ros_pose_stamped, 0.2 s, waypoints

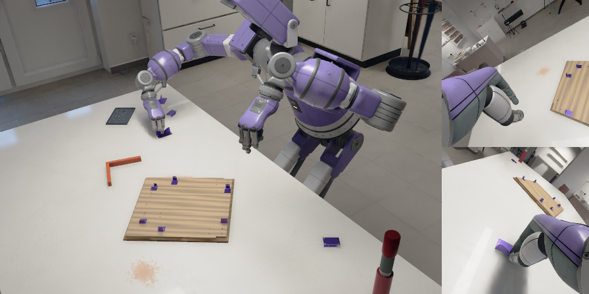R 435 -375 16, 0 4 -100, 17 99 4, 0, tips 15 40 125, 16 52 126, 6 44 72, -10 40 64. L 471 331 319, 0 0 -100, -97 -25 0, 5, tips 15 -32 124, 15 -62 125, 7 -44 74, -10 -41 66. Base. Camera 1055 1163 983, -42 -72 -55, -84 54 -6
right_pose: {position: {x: 0.4349, y: -0.3747, z: 0.0156}, orientation: {x: 0.084, y: 0.996, z: 0.020, w: 0.000}}
right_gripper: {position: 0.0000}
right_thumb: {thumb_x: 0.0149, thumb_y: 0.0402, thumb_z: 0.1247}
right_index: {index_x: 0.0165, index_y: 0.0522, index_z: 0.1258}
right_middle: {middle_x: 0.0062, middle_y: 0.0440, middle_z: 0.0716}
right_ring: {ring_x: -0.0103, ring_y: 0.0404, ring_z: 0.0639}
left_pose: {position: {x: 0.4707, y: 0.3308, z: 0.3189}, orientation: {x: 0.792, y: -0.611, z: 0.000, w: 0.000}}
left_gripper: {position: 0.0054}
left_thumb: {thumb_x: 0.0150, thumb_y: -0.0323, thumb_z: 0.1242}
left_index: {index_x: 0.0154, index_y: -0.0617, index_z: 0.1252}
left_middle: {middle_x: 0.0067, middle_y: -0.0437, middle_z: 0.0739}
left_ring: {ring_x: -0.0098, ring_y: -0.0405, ring_z: 0.0662}
base: {forward: 0.0000, left: 0.0000, turn_left: 0.000}

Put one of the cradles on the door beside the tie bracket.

right_pose: {position: {x: 0.4349, y: -0.3747, z: 0.0155}, orientation: {x: 0.078, y: 0.997, z: 0.020, w: 0.000}}
right_thumb: {thumb_x: 0.0159, thumb_y: 0.0465, thumb_z: 0.1230}
right_index: {index_x: 0.0173, index_y: 0.0463, index_z: 0.1239}
right_middle: {middle_x: 0.0062, middle_y: 0.0440, middle_z: 0.0686}
right_ring: {ring_x: -0.0103, ring_y: 0.0404, ring_z: 0.0609}
left_pose: {position: {x: 0.4708, y: 0.3306, z: 0.3191}, orientation: {x: 0.792, y: -0.611, z: 0.000, w: 0.000}}
left_gripper: {position: 0.0061}
left_thumb: {thumb_x: 0.0152, thumb_y: -0.0316, thumb_z: 0.1241}
left_index: {index_x: 0.0154, index_y: -0.0616, index_z: 0.1251}
left_middle: {middle_x: 0.0067, middle_y: -0.0437, middle_z: 0.0740}
left_ring: {ring_x: -0.0098, ring_y: -0.0406, ring_z: 0.0657}
base: {forward: -0.0002, left: -0.0002, turn_left: 0.000}
